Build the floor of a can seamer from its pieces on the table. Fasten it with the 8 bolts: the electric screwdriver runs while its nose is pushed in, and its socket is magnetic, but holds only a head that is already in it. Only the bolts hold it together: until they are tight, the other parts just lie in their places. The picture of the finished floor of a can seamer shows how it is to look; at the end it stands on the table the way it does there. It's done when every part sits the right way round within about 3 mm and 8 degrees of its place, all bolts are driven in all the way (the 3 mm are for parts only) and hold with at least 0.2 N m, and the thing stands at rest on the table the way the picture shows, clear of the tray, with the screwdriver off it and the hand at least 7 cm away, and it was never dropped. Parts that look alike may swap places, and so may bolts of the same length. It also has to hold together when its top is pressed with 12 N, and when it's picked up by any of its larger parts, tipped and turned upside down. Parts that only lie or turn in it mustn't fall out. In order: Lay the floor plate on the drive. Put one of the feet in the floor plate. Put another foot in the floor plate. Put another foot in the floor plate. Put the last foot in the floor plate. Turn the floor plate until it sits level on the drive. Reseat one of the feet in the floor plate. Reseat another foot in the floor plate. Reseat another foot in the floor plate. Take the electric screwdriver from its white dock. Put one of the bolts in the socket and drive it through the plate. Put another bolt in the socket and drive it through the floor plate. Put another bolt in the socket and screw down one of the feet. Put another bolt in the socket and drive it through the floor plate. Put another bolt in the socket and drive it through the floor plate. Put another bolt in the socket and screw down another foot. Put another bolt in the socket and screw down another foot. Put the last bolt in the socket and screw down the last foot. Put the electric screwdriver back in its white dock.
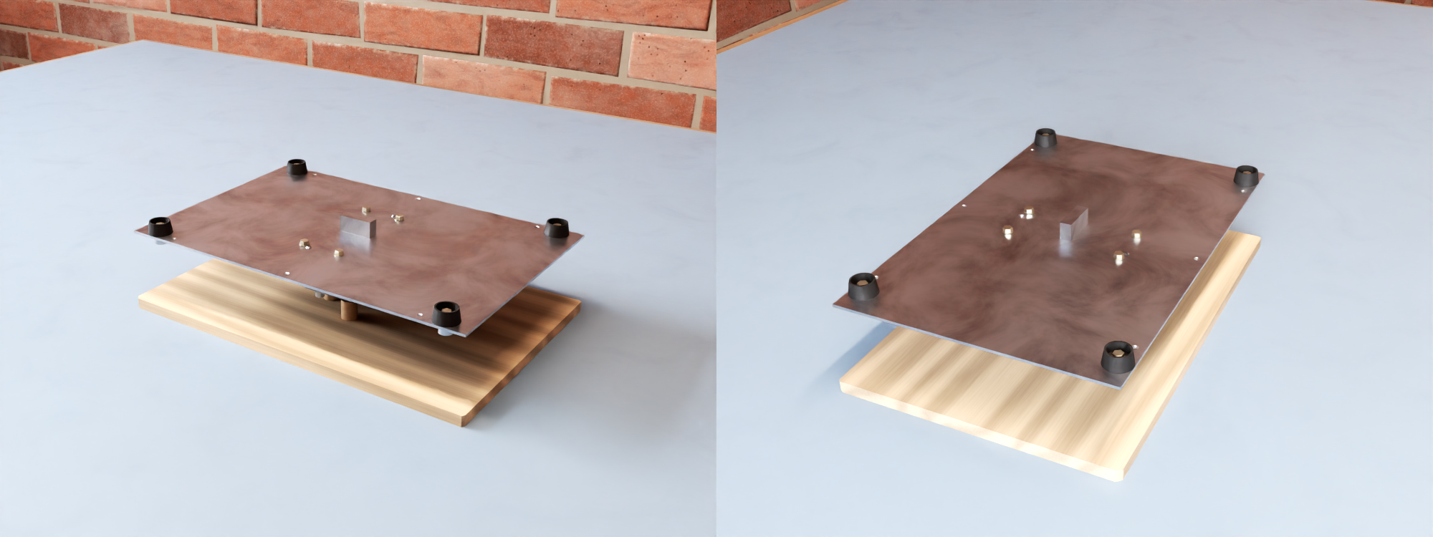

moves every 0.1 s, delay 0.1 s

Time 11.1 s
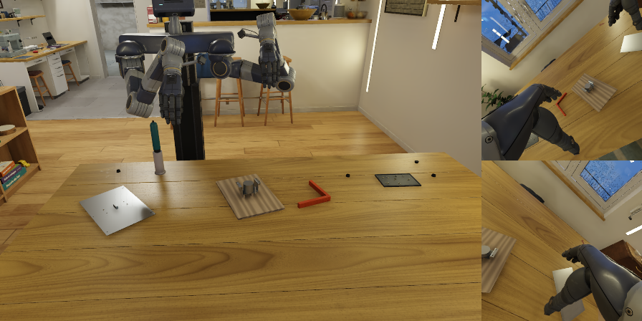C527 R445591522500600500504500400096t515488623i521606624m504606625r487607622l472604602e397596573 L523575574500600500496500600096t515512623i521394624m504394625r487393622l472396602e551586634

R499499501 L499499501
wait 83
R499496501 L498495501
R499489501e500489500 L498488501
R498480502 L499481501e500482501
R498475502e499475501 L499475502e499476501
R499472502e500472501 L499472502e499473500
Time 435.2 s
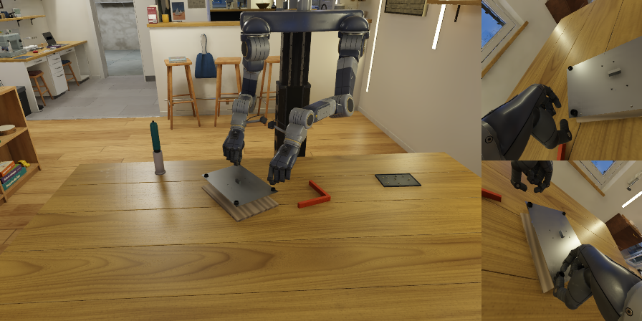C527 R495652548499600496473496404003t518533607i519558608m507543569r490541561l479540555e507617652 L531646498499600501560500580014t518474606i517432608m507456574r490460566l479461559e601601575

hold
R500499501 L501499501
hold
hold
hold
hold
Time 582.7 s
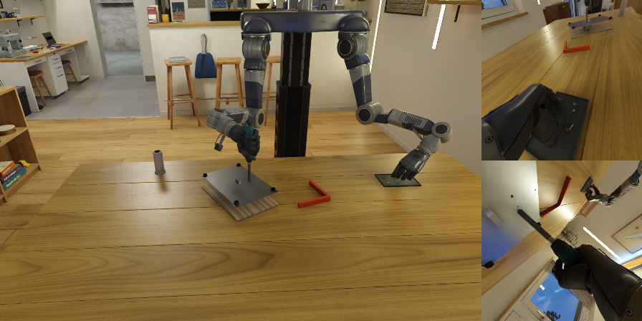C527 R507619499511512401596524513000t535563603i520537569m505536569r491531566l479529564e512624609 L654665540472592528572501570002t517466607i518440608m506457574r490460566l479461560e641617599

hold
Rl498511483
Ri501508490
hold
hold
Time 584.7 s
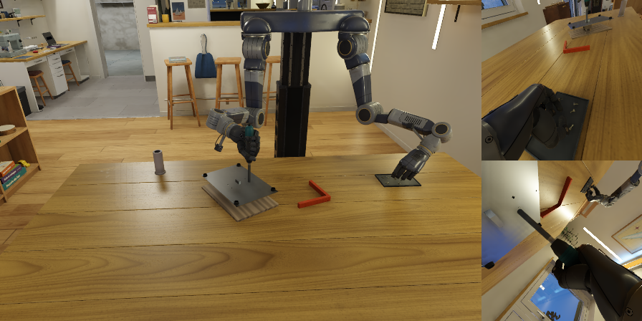C527 R507620499511512401596524513000t535563603i520537569m505536569r491531566l479529564e512624609 L654665540472592528572501570002t517466607i518440608m506457574r490460566l479461560e641617599

R500504503
hold
R500504502
R500504502
Rm501506486
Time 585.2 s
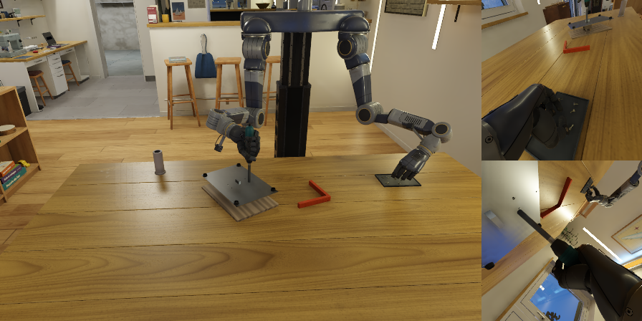C527 R508620499512512401596524514000t535564603i520538570m505537570r491531566l479529564e512624609 L654665540472592528572501570002t517466607i518440608m506457574r490460566l479461560e641617599

Rr500511483
R500504502
Ri501507489
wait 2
R500504503i501507488l498512483
Rm500505486r499511484
Rm500505485
R500501502
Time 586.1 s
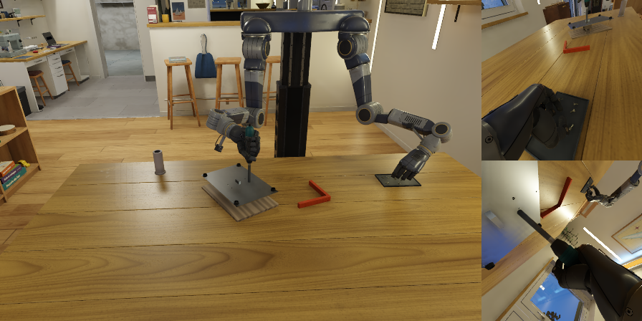C527 R508620499511512401596524513000t535564603i520537569m505536570r491531566l479529564e512624609 L654665540472592528572501570002t517466607i518440608m506457574r490460566l479461560e641617599

R500498500
R500497500
hold
Rr498511484
Rl499512483
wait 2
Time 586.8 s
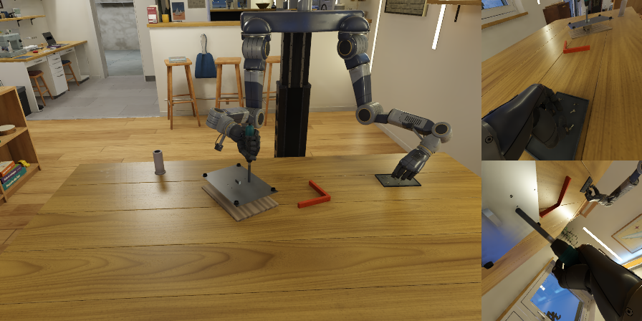C527 R508619499511512401596524514000t535563603i520537569m506536569r491531566l479529564e512624608 L654665540472592528572501570002t517466607i518440608m506457574r490460566l479461560e641617599

hold
hold
hold
Rr499511484l498512484
hold
hold
hold
hold
hold
Rm501505485
Ri502507488
hold
Rl499512484
hold
Ri501507488
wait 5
Ri500507488m500506485
hold
hold
Rl498512484
hold
hold
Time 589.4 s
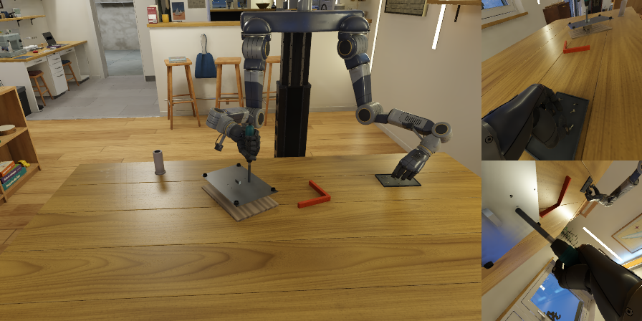C527 R508619499511512401596523514000t535563603i520537569m505536569r491531566l479529564e512624608 L654665540472592528572501570002t517466607i518440608m506457574r490460566l479461560e641617599

hold
hold
hold
hold
hold
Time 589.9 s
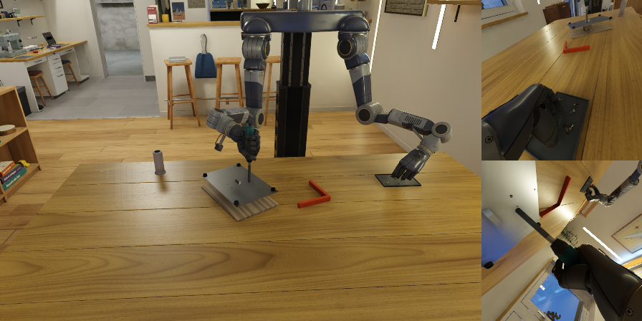C527 R508619499511512401596523514000t535563603i520537569m505536569r491531566l479529564e512624608 L654665540472592528572501570002t517466607i518440608m506457574r490460566l479461560e641617599

hold
hold
hold
hold
Ri501507488
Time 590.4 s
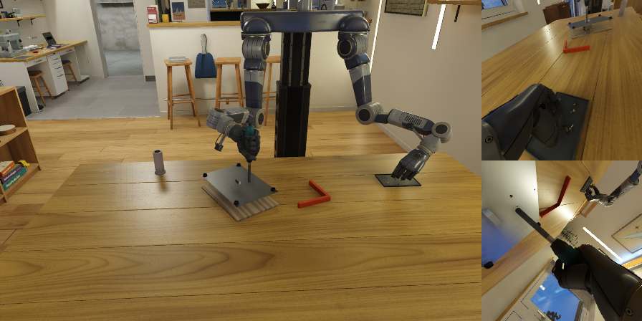C527 R508619499511512401596523514000t535563603i520537569m505536569r491531566l479529564e512624608 L654665540472592528572501570002t517466607i518440608m506457574r490460566l479461560e641617599

hold
hold
hold
hold
hold
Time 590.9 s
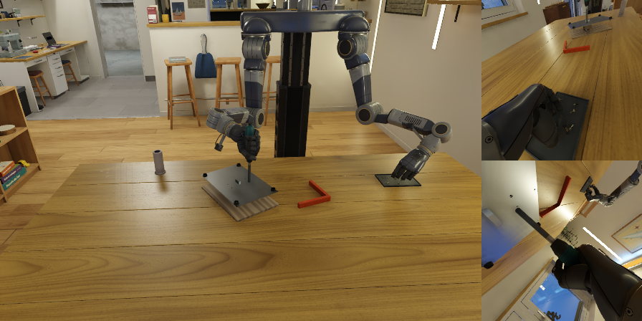C527 R508619499511512401596523514000t535563603i520537569m505536569r491531566l479529564e512624608 L654665540472592528572501570002t517466607i518440608m506457574r490460566l479461560e641617599

Rm500505484
hold
hold
hold
hold
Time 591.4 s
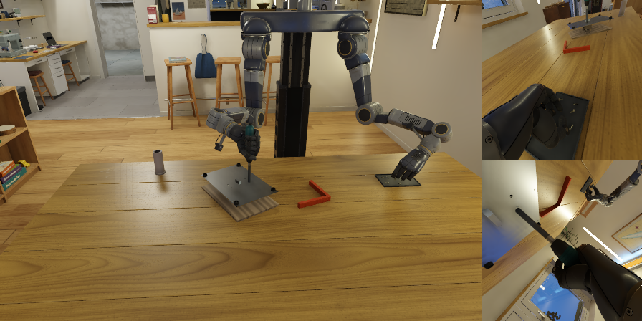C527 R508619499511512401596523514000t535563603i520537569m505536569r491531566l479529564e512624608 L654665540472592528572501570002t517466607i518440608m506457574r490460566l479461560e641617599

hold
Rm500506485
Rl499512484
hold
hold
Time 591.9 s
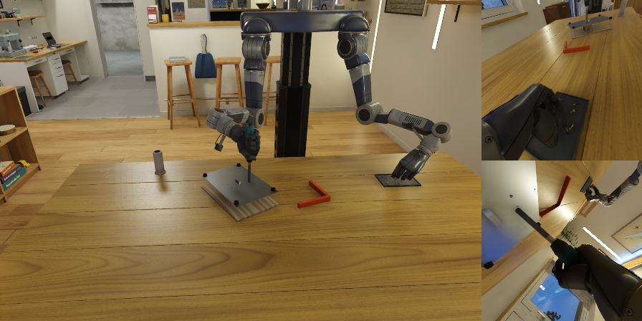C527 R508619499511512401596523514000t535563603i520537569m505536569r491531566l479529564e512624608 L654665540472592528572501570002t517466607i518440608m506457574r490460566l479461560e641617599

hold
Ri501507487
hold
hold
hold
Rl498512484
hold
Ri501507488
hold
hold
hold
hold
hold
hold
hold
Rm501506485
hold
hold
hold
Rl499512484
hold
hold
Rm500506486
hold
hold
hold
Rr499511485l498512484
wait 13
L499500502
Rr498511485 L494503504
L489506507
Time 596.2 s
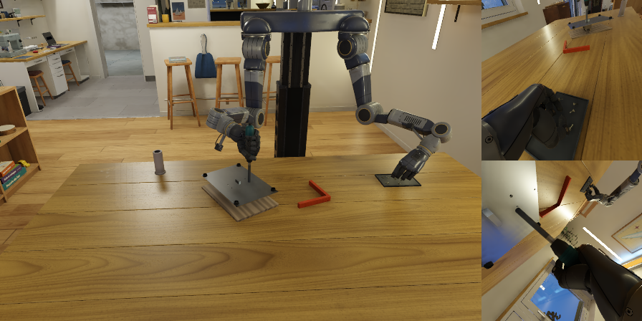C527 R508619499511512401596523514000t535563603i520537569m505536569r491531566l479529564e512624608 L653665540472592528572501570002t517466607i518440608m506457574r490460566l479461560e641618600

L488509507
Rl499512484 L491509506
L495509504
L499508502
L500505501
